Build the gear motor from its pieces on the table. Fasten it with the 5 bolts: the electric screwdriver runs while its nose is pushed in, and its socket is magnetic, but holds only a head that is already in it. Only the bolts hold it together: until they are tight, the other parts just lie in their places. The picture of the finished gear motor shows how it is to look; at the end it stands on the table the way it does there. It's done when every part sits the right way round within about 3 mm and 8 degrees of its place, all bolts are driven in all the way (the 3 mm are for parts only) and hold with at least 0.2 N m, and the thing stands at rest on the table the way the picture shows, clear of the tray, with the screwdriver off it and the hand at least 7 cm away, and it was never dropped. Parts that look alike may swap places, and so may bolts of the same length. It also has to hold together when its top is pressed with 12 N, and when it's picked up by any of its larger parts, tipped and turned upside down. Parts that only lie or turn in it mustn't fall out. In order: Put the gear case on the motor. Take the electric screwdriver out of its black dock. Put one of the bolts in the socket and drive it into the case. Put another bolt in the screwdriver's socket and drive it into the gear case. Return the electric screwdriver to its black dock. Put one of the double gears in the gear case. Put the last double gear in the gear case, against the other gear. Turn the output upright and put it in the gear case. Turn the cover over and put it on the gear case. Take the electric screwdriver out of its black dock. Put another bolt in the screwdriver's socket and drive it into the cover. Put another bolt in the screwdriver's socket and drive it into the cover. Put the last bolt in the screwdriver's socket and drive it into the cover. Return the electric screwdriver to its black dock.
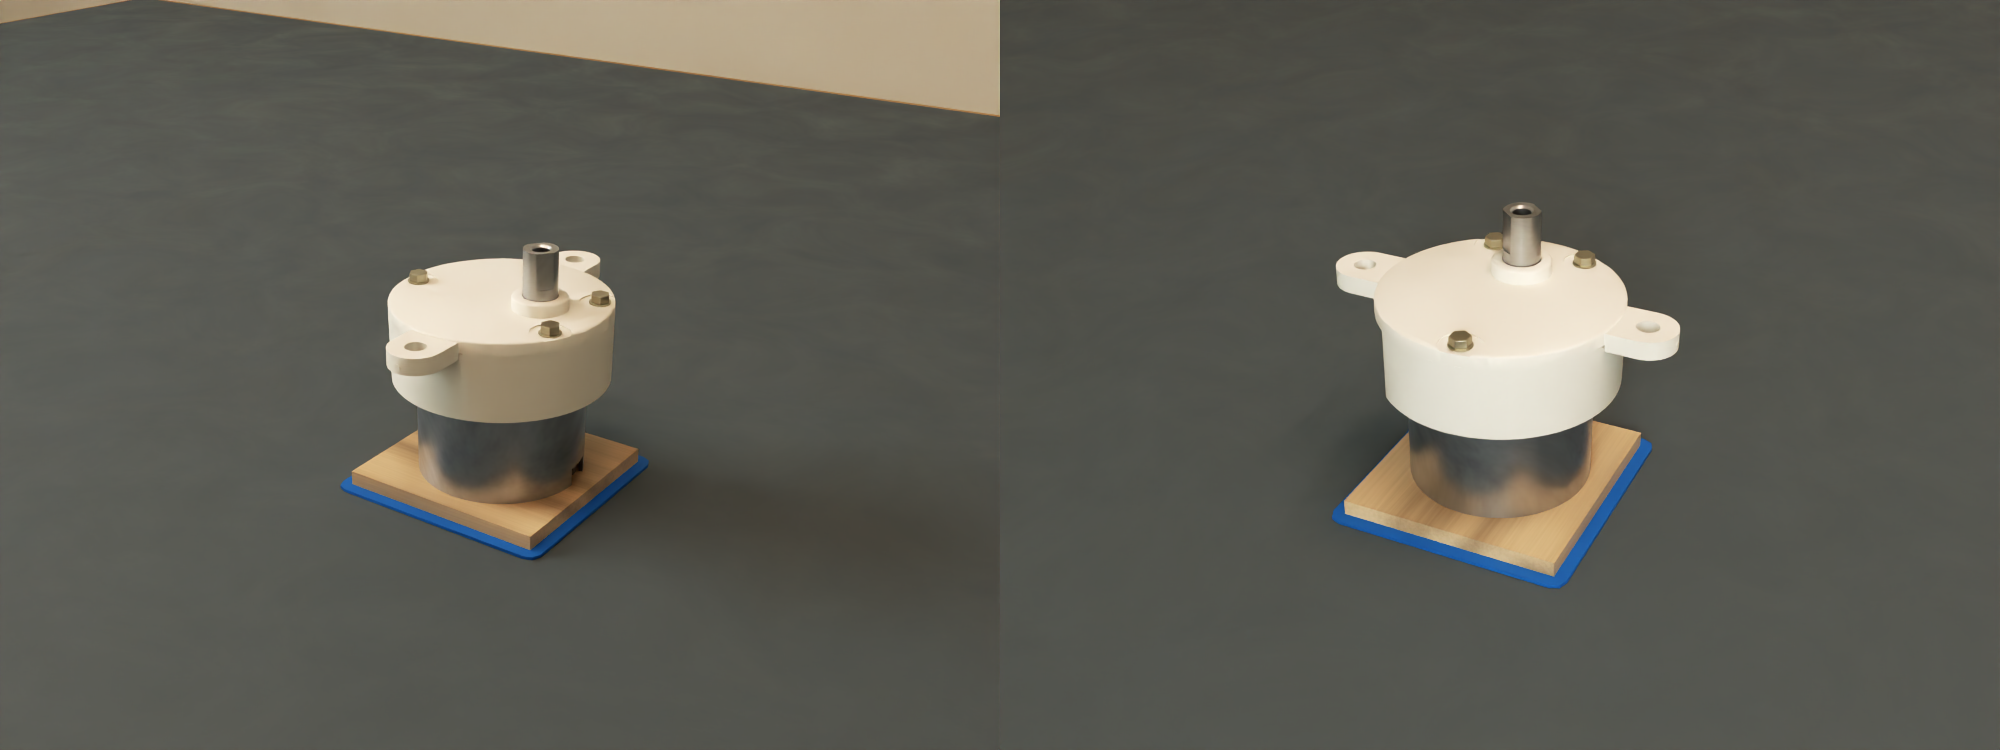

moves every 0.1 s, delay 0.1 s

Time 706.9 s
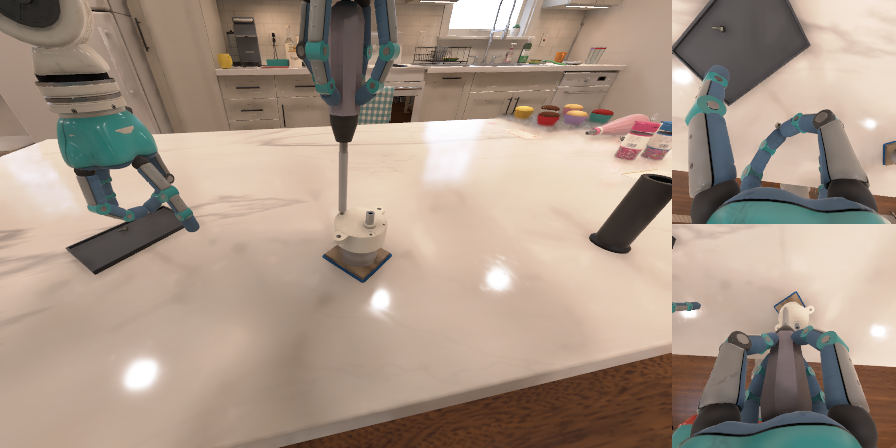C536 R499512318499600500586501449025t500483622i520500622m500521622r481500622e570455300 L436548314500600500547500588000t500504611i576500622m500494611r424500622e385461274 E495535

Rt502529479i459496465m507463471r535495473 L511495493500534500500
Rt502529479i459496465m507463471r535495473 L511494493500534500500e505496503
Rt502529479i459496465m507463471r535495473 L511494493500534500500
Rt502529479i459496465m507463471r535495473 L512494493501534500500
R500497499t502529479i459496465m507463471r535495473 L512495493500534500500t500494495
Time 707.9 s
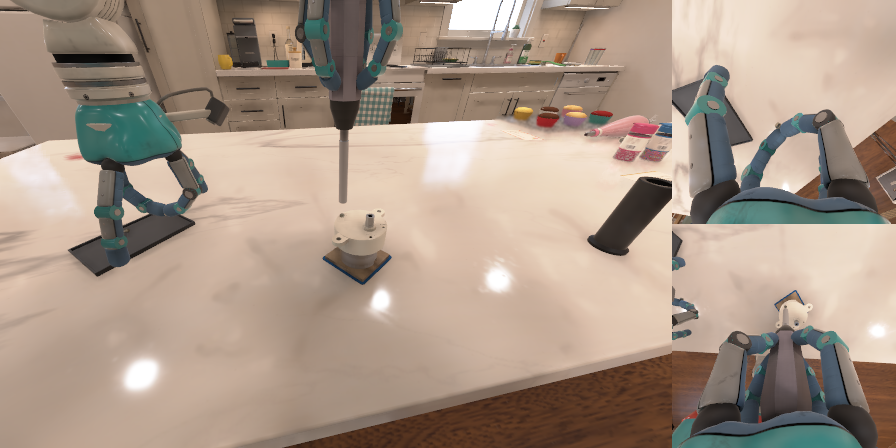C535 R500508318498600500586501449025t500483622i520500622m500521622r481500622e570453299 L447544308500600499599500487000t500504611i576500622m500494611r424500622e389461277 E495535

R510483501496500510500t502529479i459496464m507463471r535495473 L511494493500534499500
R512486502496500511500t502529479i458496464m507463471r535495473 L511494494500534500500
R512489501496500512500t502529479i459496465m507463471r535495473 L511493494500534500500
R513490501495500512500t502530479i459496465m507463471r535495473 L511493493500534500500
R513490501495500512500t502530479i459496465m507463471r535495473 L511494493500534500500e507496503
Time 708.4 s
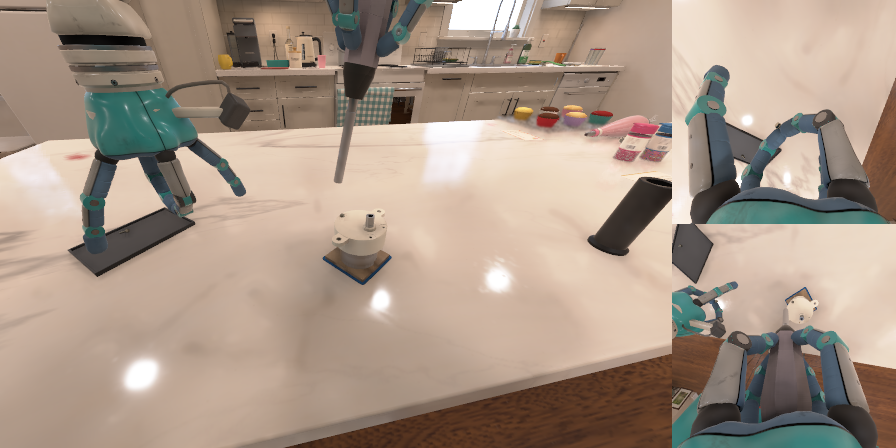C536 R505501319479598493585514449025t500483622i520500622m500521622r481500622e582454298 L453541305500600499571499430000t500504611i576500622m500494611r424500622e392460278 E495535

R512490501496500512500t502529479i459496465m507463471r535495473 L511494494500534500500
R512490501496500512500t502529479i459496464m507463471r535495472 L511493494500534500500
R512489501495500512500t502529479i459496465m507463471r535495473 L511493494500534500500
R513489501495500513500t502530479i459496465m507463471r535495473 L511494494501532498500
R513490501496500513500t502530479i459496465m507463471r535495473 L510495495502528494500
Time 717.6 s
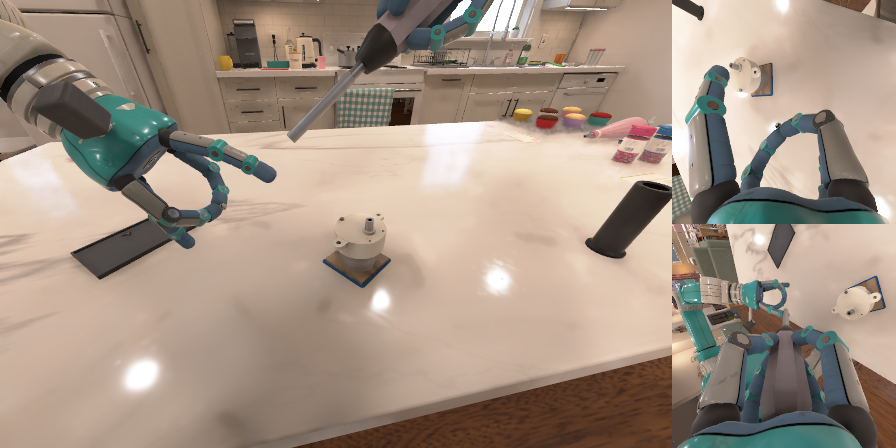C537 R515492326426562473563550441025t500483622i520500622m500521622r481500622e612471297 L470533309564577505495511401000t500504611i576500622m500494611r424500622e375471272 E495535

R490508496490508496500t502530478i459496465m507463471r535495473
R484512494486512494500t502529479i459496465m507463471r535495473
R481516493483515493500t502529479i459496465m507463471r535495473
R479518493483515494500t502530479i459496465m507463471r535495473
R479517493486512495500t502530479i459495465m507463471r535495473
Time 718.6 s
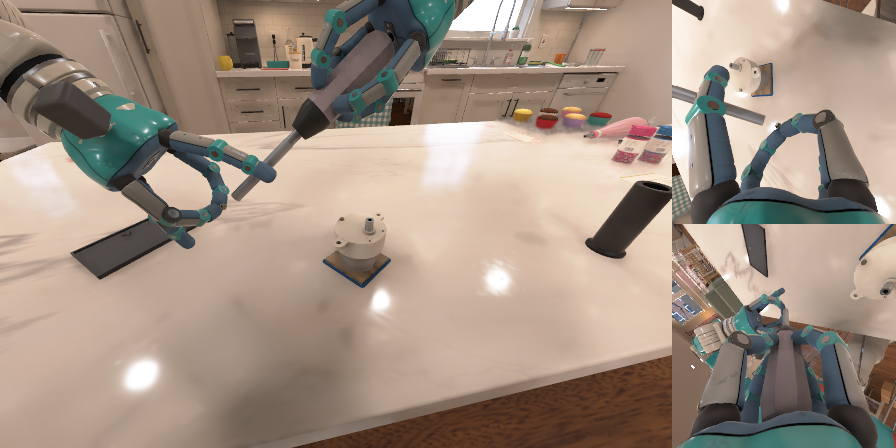C537 R499507321427562473546517413025t500483622i520500622m500521622r482500622e602474302 L470533309564577505495511401000t500504611i576500622m500494611r424500622e375471272 E495535

Rt502529479i459495465m507463471r535495473
Rt502530479i459495465m507463471r535495473
Rt502530478i459495465m507463471r535495473
Rt502529479i459495465m507463471r535495473
Rt502529479i459495465m507463471r535495473
Rt502530479i459495465m507463471r535495473
Rt502530478i459495465m507463471r535495473
Rt502529479i459495465m507463471r535495473
Rt502529479i459495465m507463471r535495473
Rt502530479i459495465m507463471r535495473
Rt502530478i459495465m507463471r535495473
Rt502529479i459495465m507463471r535495473
Rt502529479i459495465m507463471r535495473
Rt502530479i459495465m507463471r535495473
Rt502530478i459495465m507463471r535495473
Rt502529479i459495465m507463471r535495473
Rt502529479i459495465m507463471r535495473
Rt502530479i459495465m507463471r535495473
Rt502530478i459495465m507463471r535495473
Rt502529479i459495465m507463471r535495473
Rt502529479i459495465m507463471r535495473
Rt502530479i459495465m507463471r535495473
Rt502530478i459495465m507463471r535495473
Rt502529479i459495465m507463471r535495473
Rt502529479i459495465m507463471r535495473
Rt502530479i459495465m507463471r535495473
Rt502530478i459495465m507463471r535495473
Rt502530479i459495465m507463471r535495473
Rt502529479i459495465m507463471r535495473
Rt502529479i459495465m507463471r535495473 Lm500512490
Rt502530478i459495465m507463471r535495473
Rt502530478i459495465m507463471r535495473
Rt502529479i459495465m507463471r535495473
Rt502529479i459495465m507463471r535495473
Rt502530479i459495465m507463471r535495473
Rt502530478i459495465m507463471r535495473
Rt502530479i459495465m507463471r535495473
Rt502529479i459495465m507463471r535495473
Rt502529479i459495465m507463471r535495473
Rt502530478i459495465m507463471r535495473
Rt502530478i459495465m507463471r535495473
Rt502529479i459495465m507463471r535495473
Rt502529479i459495465m507463471r535495473
Rt502530479i459495465m507463471r535495473
Rt502530478i459495465m507463471r535495473
Rt502530479i459495465m507463471r535495474
Rt502529479i459495465m507463471r535495473
Rt502529479i459495465m507463471r535495473
Rt502530478i459495465m507463471r535495473
Rt502530478i459495465m507463471r535495473
Rt502529479i459495465m507463471r535495473
Rt502529479i459495465m507463471r535495473
Rt502530479i459495465m507463471r535494474
Rt502530478i459495465m507463471r535494473
Rt502530479i459495465m507463471r535494474
Rt502529479i459495465m507463471r535494473
Rt502529479i459495465m507463471r535494473
Rt502530478i459495465m507463471r535494473
Rt502530478i459495465m507463471r535494473
Rt502529479i459495465m507463471r535494474
Rt502529479i459495465m507463471r535494473
Rt502530479i459495465m507463471r535494474
Rt502530478i459495465m507463471r535494473
Rt502530479i459495465m507463471r535494474
Rt502529479i459495465m507463471r535494473
Rt502529479i459495465m507463471r535494473
Rt502530478i459495465m507463471r535494473
Rt502530478i459495465m507463471r535494473
Rt502529479i459495465m507463471r535494474
Rt502529479i459495465m507463471r535494473
Rt502530479i459495465m507463471r535494474
Rt502530478i459495465m507463471r535494473
Rt502530479i459495465m507463471r535494474
Rt502529479i459495465m507463471r535494473
Rt502529479i459495465m507463471r535494473
Rt502530478i459495464m507463470r535494473
Rt502530478i459495465m507463471r535494473
R499498499t502529479i459495465m507463471r535494473
R496498498t502529479i459495465m507463471r535494473
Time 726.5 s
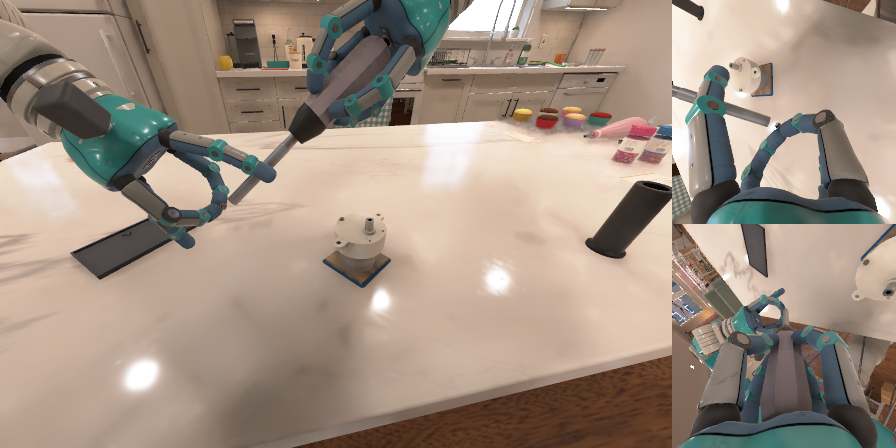C537 R499507321427562473546517413025t500483622i520500622m500521622r481500622e602475302 L470533309564577505495511401000t500504611i576500622m500494611r424500622e375471272 E495535

R496498498t502530479i459495465m507463471r535494474
R497498498t502530478i459495465m507463471r535494473
R499499498t502530479i459495465m507463471r535494474 L500498499
R499499498t502529479i459495465m507463471r535494474
Rt502529479i459495465m507463471r535494474
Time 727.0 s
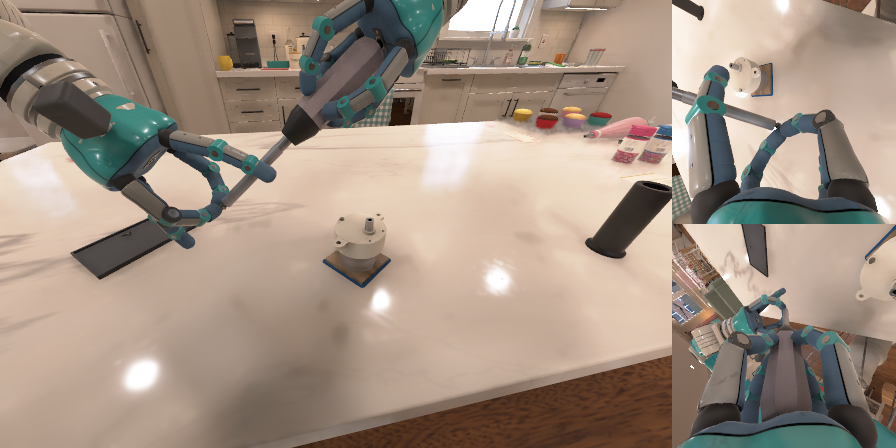C537 R497508320427562473546517413025t500483622i520500622m500521622r481500622e601475302 L470533309564577505495511401000t500504611i576500622m500494611r424500622e375471272 E495535

R500498498t502530478i459495464m507463470r535494473
Rt502530478i459495465m507463471r535494473
R500498498t502529479i459495465m507463471r535494473
R500498498t502529479i459495465m507463471r535494473
R500498498t502530478i459495464m507463470r535494473
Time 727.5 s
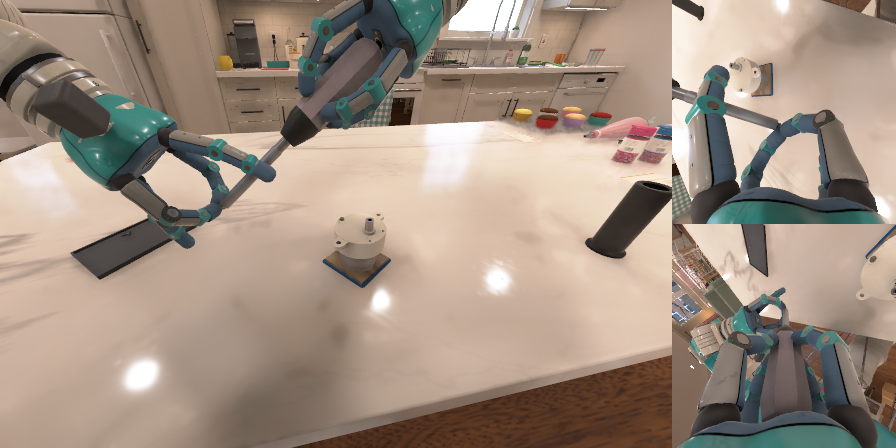C537 R497508320427562473546517413025t500483622i520500622m500521622r481500622e601475302 L470533309564577505495511401000t500504611i576500622m500494611r424500622e375471272 E495535

R500497498t502530478i459495465m507463471r535494473
R500497498t502529479i459495465m507463471r535494473
R500498498t502529479i459495465m507463471r535494473 L500498499499499500500
Rt502529478i459495465m507463470r535494473 L500498499497497500500
Rt502530478i459495465m507463471r535494473 L500499500496495500500
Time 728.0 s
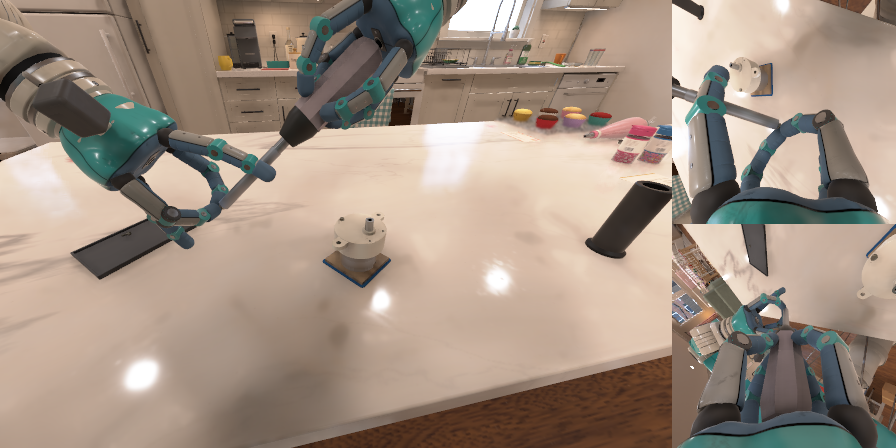C537 R497508320427562473546517413025t500483622i520500622m500521622r481500622e601475302 L469533309564577505496510401000t500504611i576500622m500494611r424500622e375471272 E495535

Rt502529479i459495465m507463471r535494473 L500499500496494500500
R499499500t502529479i459495465m507463470r535494473 L500499499496494500500
Rt502529479i459495465m507463470r535494473 L500499499495494500500
Rt502529479i459495465m507463471r535494473 L500498499496495499500
Rt502529479i459495465m507463471r535494473 L501498499497497499500
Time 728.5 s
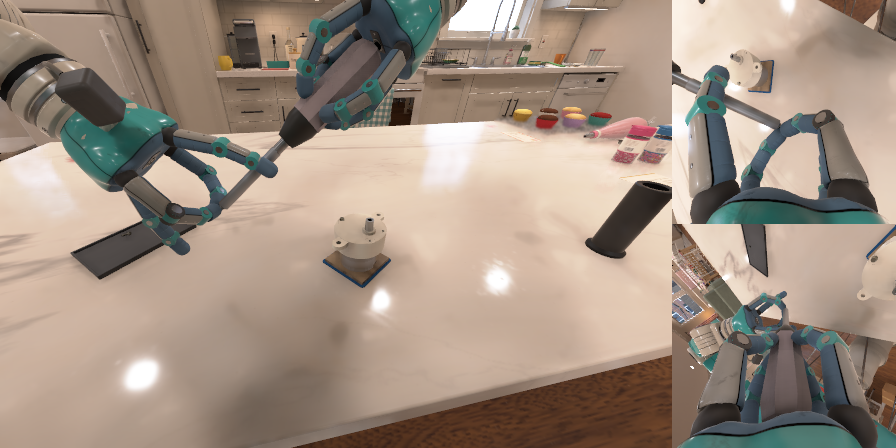C537 R497508320427562473546517413025t500483622i520500622m500521622r481500622e601475302 L469533309563577505507501400000t500504611i576500622m500494611r424500622e375470272 E495535

Rt502529479i459495465m507463471r535494473
Rt502529479i459495465m507463471r535494473
Rt502529478i459495465m507463470r535494473
Rt502529479i459495465m507463471r535494473
Rt502529479i459495465m507463471r535494473
Rt502529479i459495465m507463471r535494473
Rt502529479i459495465m507463471r535494473
Rt502529479i459495465m507463471r535494473
Rt502529479i459495465m507463471r535494473
Rt502529479i459495465m507463471r535494473
Rt502529479i459495465m507463471r535494473
Rt502529479i459495465m507463471r535494473
Rt502529479i459495465m507463471r535494473
Rt502529479i459495465m507463471r535494473
Rt502529479i459495465m507463471r535494473
Rt502529479i459495465m507463471r535494473
Rt502529479i459495465m507463471r535494473
Rt502529479i459495465m507463471r535494473
Rt502529479i459495465m507463471r535494473
Rt502529479i459495465m507463471r535494473
Rt502529479i459495465m507463471r535494473
Rt502529479i459495465m507463471r535494473
Rt502529479i459495465m507463471r535494473
Rt502529479i459495465m507463471r535494473
Rt502529479i459495465m507463471r535494473
Rt502529479i459495465m507463471r535494473
Rt502529479i459495465m507463471r535494473
Rt502529479i459495465m507463471r535494473
Rt502529479i459495465m507463471r535494473
Rt502529479i459495465m507463471r535494473
Rt502529479i459495465m507463471r535494473
Rt502529479i459495465m507463471r535494473
Rt502529479i459495465m507463471r535494473
Rt502529479i459495465m507463471r535494473
Rt502529479i459495465m507463471r535494473
Rt502529479i459495465m507463471r535494473
Rt502529479i459495465m507463471r535494473
Rt502529479i459495465m507463471r535494473
Rt502529479i459495465m507463471r535494473
Rt502529479i459495465m507463471r535494473
Rt502529479i459495465m507463471r535494473
Rt502529479i459495465m507463471r535494473 Lt500497498m500506495
Rt502529479i459495465m507463471r535494473 Lt500499500m500501500
Rt502529479i459495465m507463471r535494473 Lt500502500m500498500
Rt502529479i459495466m507463471r535494474 Lt500503500m500497500
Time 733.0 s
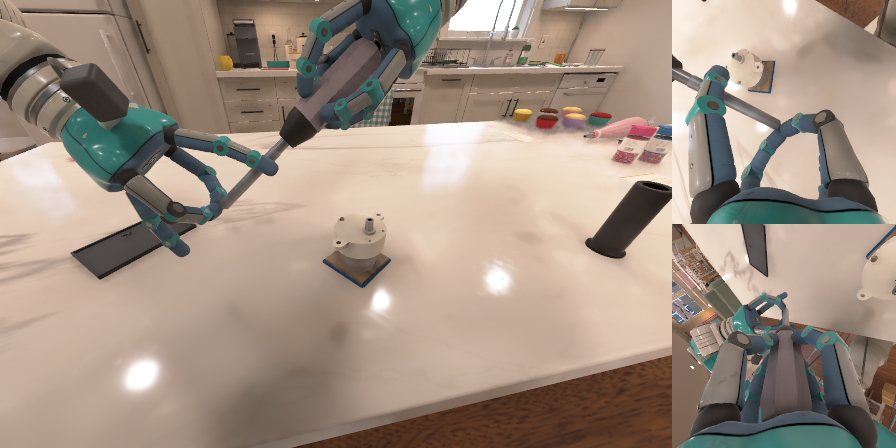C537 R497508320427562473546517413025t500483622i520500622m500521622r482500622e601475302 L470533309564577505509499400000t500505611i576500622m500494611r424500622e375471272 E495535

Rt502529479i459495465m507463470r535494473 Lt500504500m500495500
R500498499t502529479i459495465m507463471r535494473 Lt500504500m500496500
Rt502529479i459495465m507463471r535494473
Rt502530479i459495465m507463471r535494474 Lt500502500i501500499r499500499
Rt502530479i459495465m507463471r535494474 L498496498t500502500i510500495m500499500r490500495
